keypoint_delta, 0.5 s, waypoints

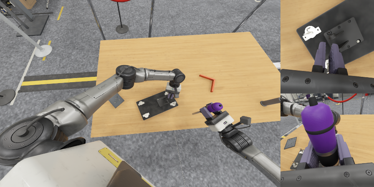R 338 466 106, -50 1 86, 86 -1 50, 36. L 227 665 242, -4 90 -44, -96 10 27, 11. Base. Head 34 68. Camera 1508, 0 93 37, 100 0 0

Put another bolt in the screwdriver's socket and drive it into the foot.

R500499500531500518470501482 L500500500 B500500500
